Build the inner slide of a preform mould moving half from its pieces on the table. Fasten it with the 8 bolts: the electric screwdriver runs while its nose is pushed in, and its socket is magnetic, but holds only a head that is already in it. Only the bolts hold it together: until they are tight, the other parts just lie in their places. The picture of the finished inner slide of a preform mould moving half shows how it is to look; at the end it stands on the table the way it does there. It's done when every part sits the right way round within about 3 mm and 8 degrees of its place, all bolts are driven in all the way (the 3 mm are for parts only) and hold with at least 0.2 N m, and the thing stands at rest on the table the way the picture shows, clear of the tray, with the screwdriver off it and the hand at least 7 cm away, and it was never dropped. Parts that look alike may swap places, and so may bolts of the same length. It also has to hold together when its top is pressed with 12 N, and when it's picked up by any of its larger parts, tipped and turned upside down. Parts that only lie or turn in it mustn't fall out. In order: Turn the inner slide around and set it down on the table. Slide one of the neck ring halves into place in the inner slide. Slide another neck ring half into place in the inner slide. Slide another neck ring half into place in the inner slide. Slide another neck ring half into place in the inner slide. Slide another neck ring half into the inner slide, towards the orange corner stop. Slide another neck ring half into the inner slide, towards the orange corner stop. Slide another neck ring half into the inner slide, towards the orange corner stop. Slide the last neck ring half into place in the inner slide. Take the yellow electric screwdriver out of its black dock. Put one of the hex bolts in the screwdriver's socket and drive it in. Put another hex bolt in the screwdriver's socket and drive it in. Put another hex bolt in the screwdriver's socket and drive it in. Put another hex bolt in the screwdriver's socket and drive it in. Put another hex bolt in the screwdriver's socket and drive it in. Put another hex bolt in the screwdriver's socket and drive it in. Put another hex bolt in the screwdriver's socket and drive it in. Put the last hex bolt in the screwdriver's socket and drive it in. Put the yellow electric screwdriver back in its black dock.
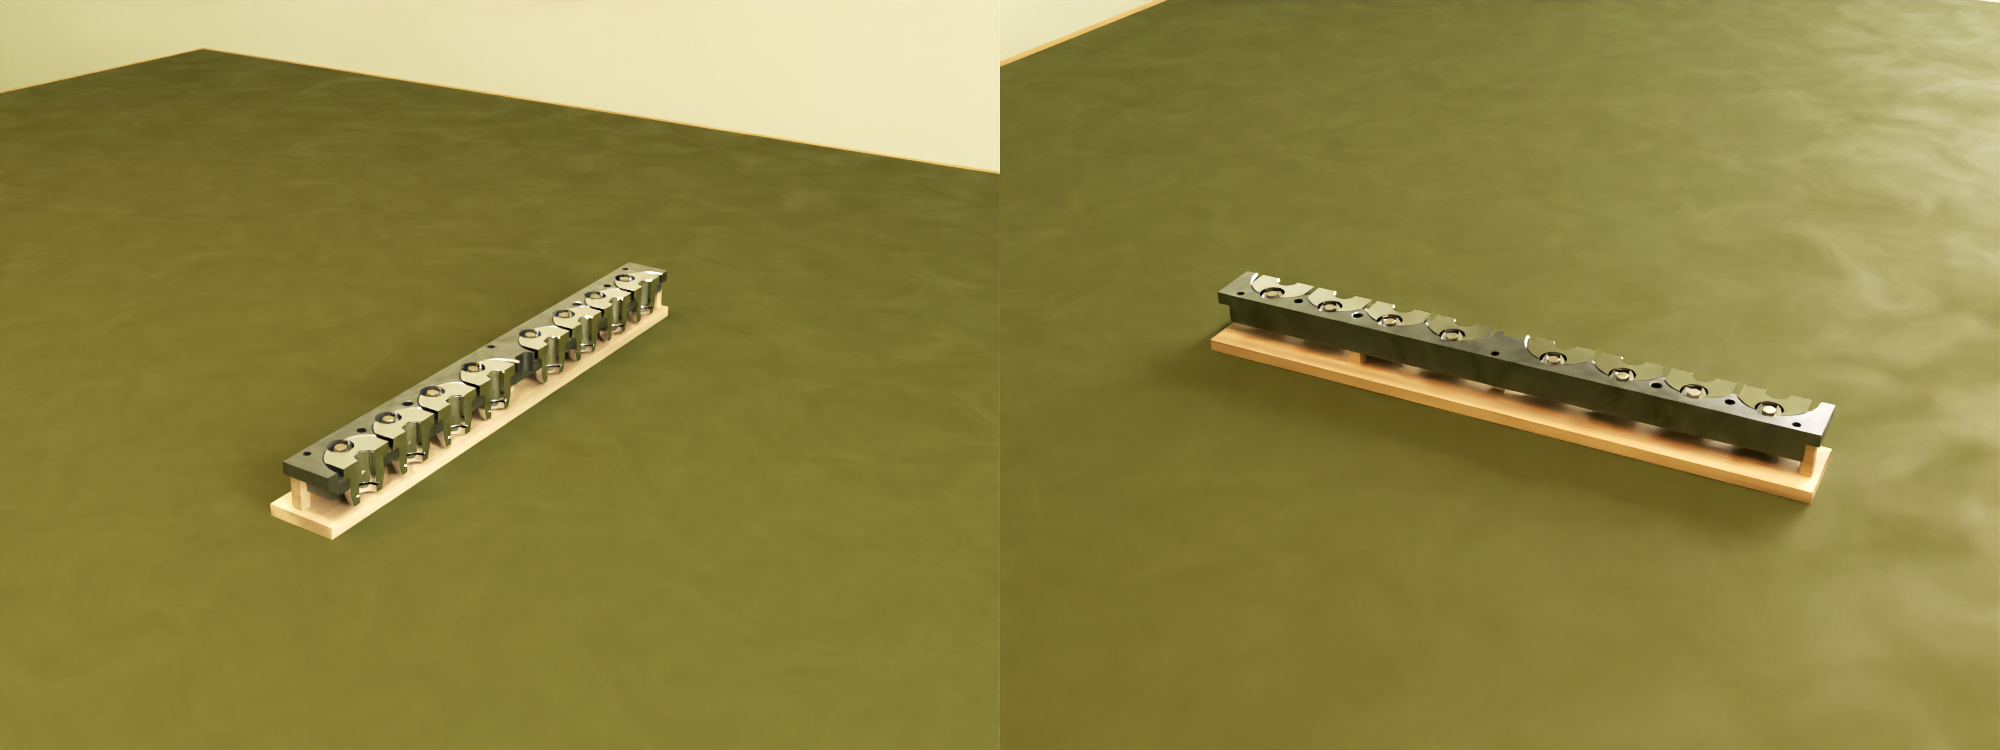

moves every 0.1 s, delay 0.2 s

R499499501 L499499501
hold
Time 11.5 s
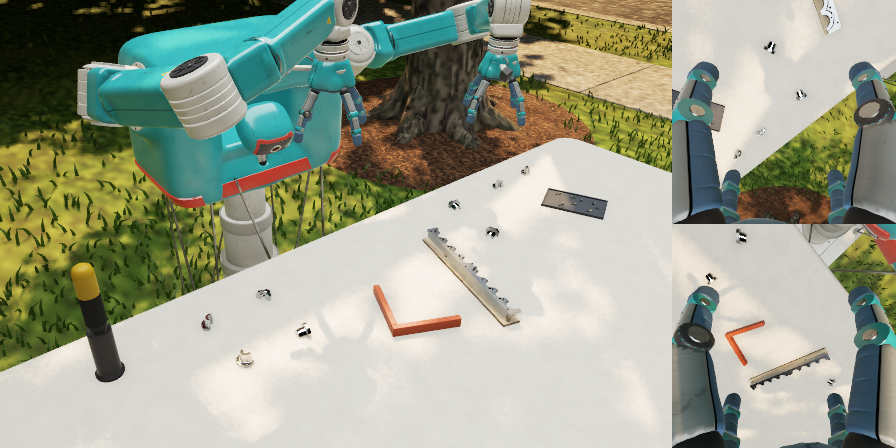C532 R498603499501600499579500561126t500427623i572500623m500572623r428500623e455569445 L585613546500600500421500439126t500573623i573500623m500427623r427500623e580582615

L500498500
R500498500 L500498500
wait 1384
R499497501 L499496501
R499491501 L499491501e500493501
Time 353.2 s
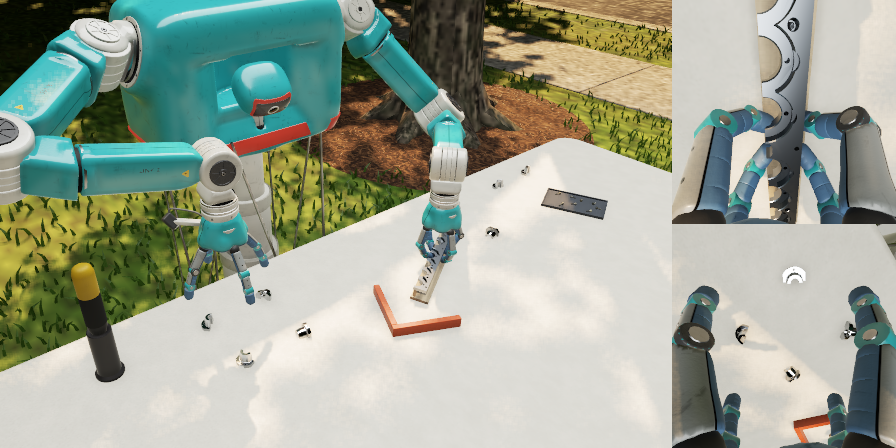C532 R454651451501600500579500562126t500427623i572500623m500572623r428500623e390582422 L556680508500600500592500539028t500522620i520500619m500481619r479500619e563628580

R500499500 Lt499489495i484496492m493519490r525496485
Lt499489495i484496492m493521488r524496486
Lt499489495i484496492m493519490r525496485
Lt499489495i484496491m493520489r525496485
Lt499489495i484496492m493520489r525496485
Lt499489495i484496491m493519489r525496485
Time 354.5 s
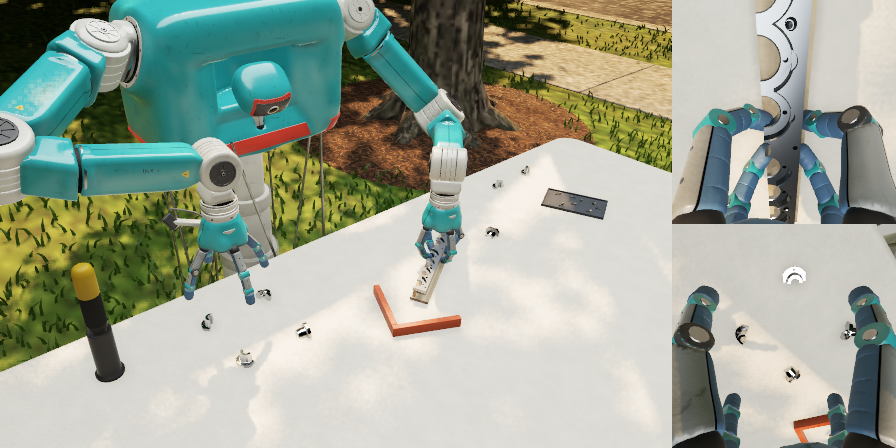C532 R454652450501600500579500562126t500427623i572500623m500572623r428500623e390582422 L556680508500600500592500539032t500524620i522500620m500478620r477500620e563628580

L500497501t500514503i520500502m500480503r484500503
L500497501t500513503i521500502m500484503
Li512500502r491500502
Li503500501r495500501
Lt500502500
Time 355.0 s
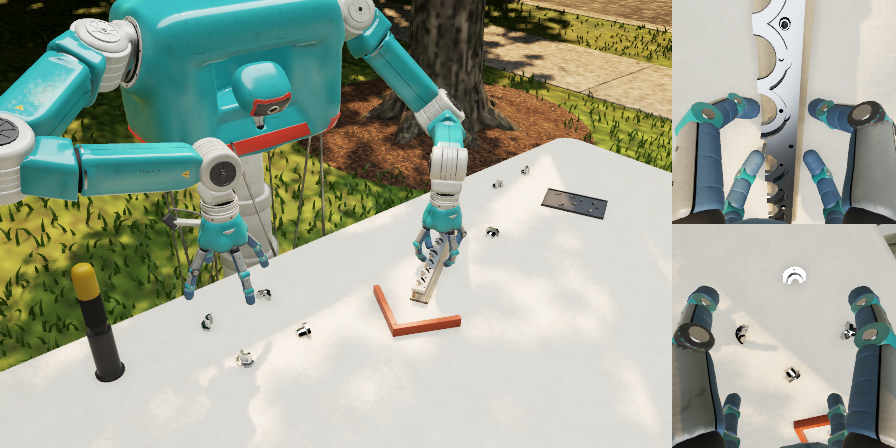C532 R454652450501600500579500562126t500427623i572500623m500572623r428500623e390582422 L557679508500600500592500539065t500539623i542500623m500461623r462500623e563628580

Lt500502500m500498500r498500500
L499494500t500503500i501500500m500497500r497500500
L499487500t500502500i501500500m500498500r498500500
L500479500t500506500i506500500m500494500r494500500
L501473501t500501500i501500500m500498500r498500500e509490499
L500472501t500507500i507500500m500493500r493500500e514484498
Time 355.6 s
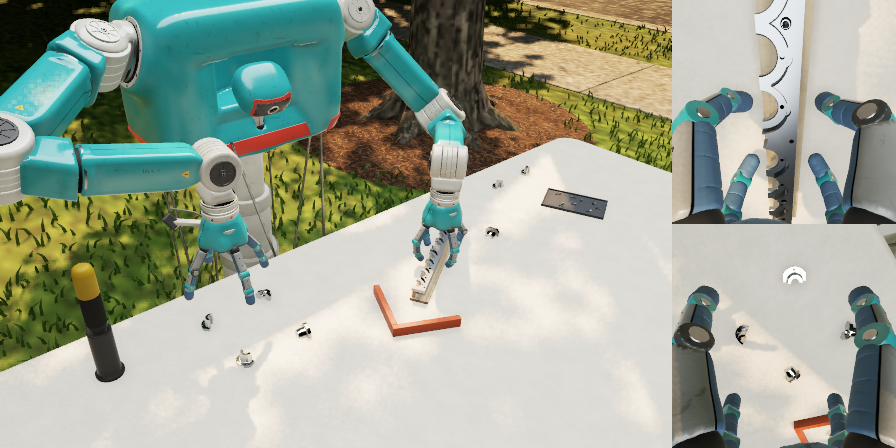C532 R454652450501600500579500562126t500427623i572500623m500572623r428500623e390582422 L556676508500600500592500539072t500543623i543500623m500457623r457500623e564627580

L499476500t500501500i502500500m500498500r498500500e516482497
L499483501t500506500i506500500m500494500r494500500
L500488501
L500493501
hold
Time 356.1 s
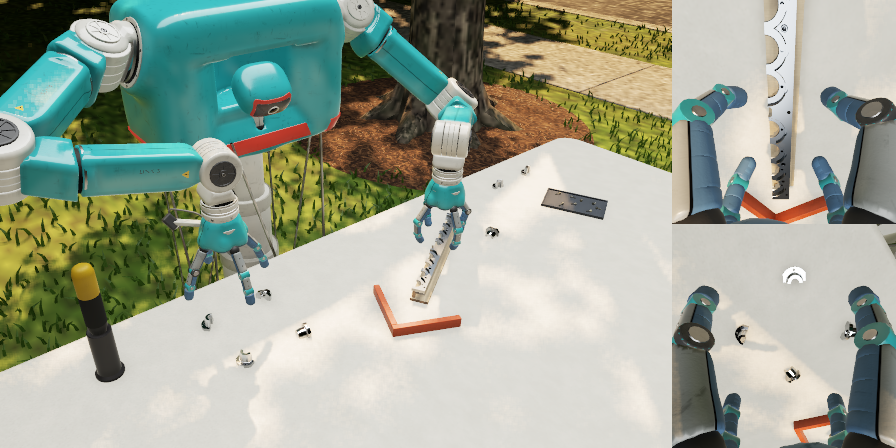C532 R454652450501600500579500562126t500427623i572500623m500572623r428500623e390582422 L557665508500600500592500539084t500549623i549500623m500451623r451500624e570620579

hold
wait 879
Lt500503501i505500500m500497501r494500500
Lt500509501i519500499m500491501r481500498
Lt500516501i528500495m500484501r470500494
Lt500515500i537500488m500482500r466500490
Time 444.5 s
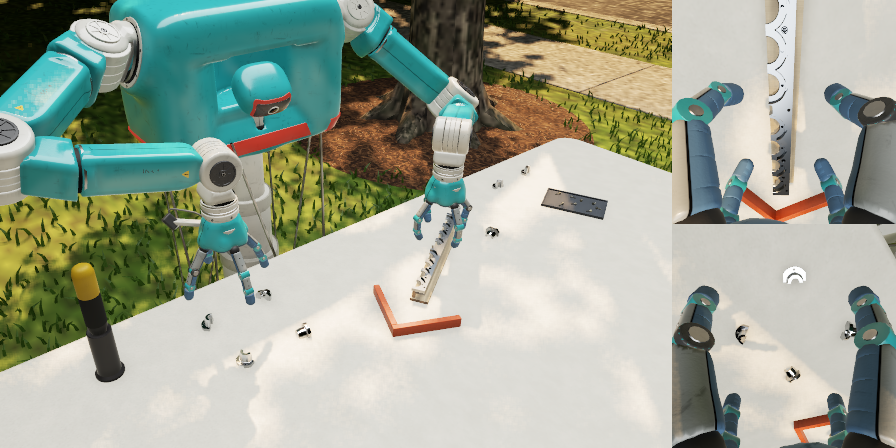C532 R454652450501600500579500562126t500427623i572500623m500572623r428500623e390582422 L557664508500600500592500539092t500553624i553500623m500447623r446500624e570620579

Lt500512499i525500490m500486499r475500490
Lt500507499i516500491m500493499r485500491
Lt500504499i507500494r492500494
Lr496500497
hold
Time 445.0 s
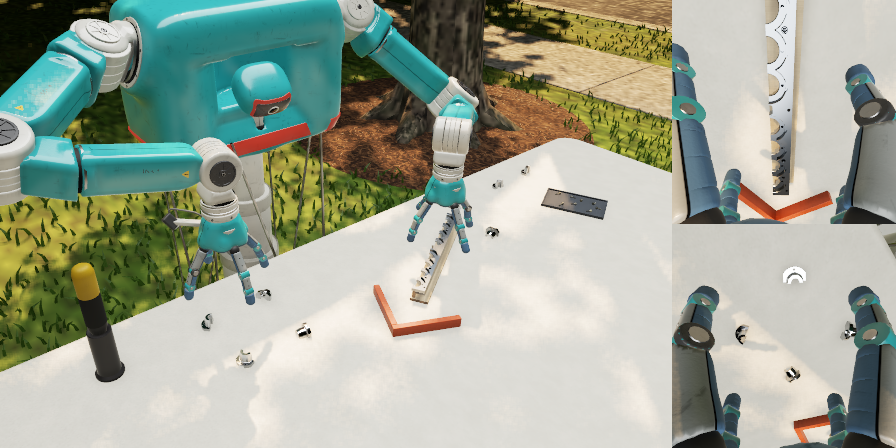C532 R454652450501600500579500562126t500427623i572500623m500572623r428500623e390582422 L557664508500600500592500539126t500572624i592500613m500427623r410500614e570620579

Li506500495r497500497
Lr497500497
L500498503500503500500t500498500i504500496m500501500
L502498509500512500500t500492503i501500499m500512504r499500500
L505499516500523500500t500485504i497500503m500523505r505500504
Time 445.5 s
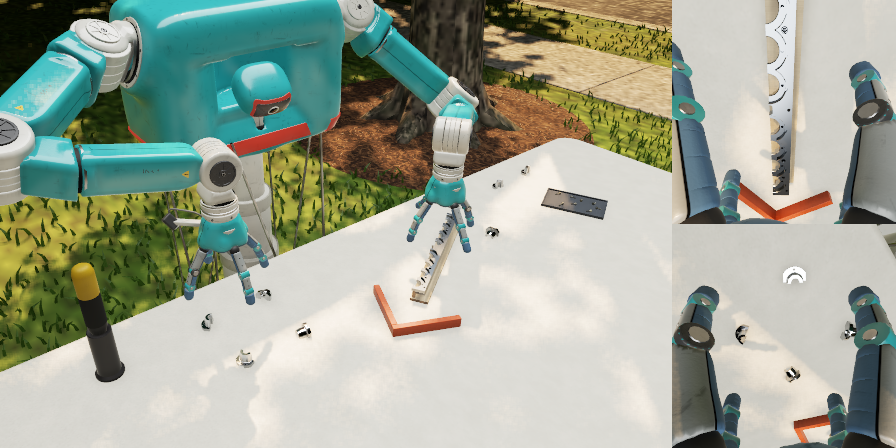C532 R454652450501600500579500562126t500427623i572500623m500572623r428500623e390582422 L557664508500600500592500539126t500573623i595500609m500427623r405500610e570620579

L507500522500532500500t500476504i496500503m500536504r505500504
L508500525500538501500i494500505m500531502r507500506
L507499526500540501500t500480499i494500504m500529497r505500504
L507499526500541500500t500490498i495500504m500513497r504500503
L508499526500541500500t500517496i498500501m500474496r500500499
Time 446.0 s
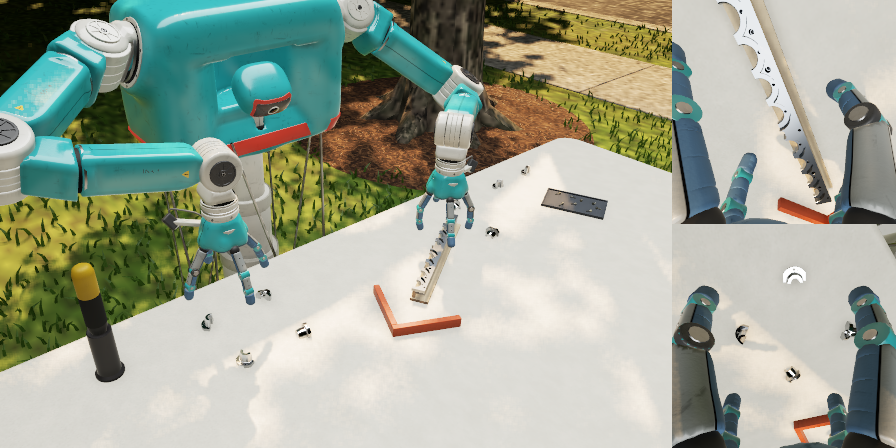C532 R454652450501600500579500562126t500427623i572500623m500572623r428500623e390582422 L560665518500600500599500487074t500549628i590500614m500461628r412500615e575613591

L509499526500540500500t500516497i509500493m500478497r490500492
L509499525500540500500t500507497i506500495m500483497r492500494
L508499525500541501500t500494498i509500493m500498497r490500492
L508500525500541501500t500492499
L508500526500540500500t500493500m500504500
